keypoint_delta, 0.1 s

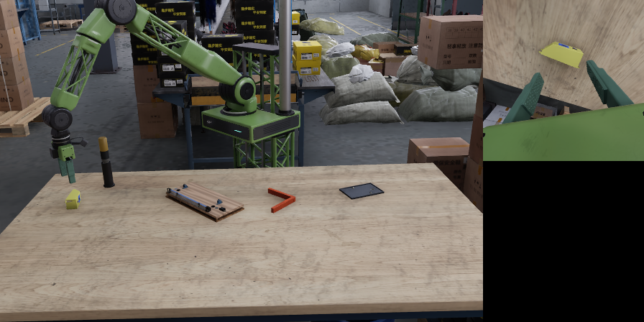R -693 727 1737, 0 100 1, 61 1 -79, 80. Base. Camera 845, -1 37 93, 100 3 0

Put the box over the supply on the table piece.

R499506500 B500500500
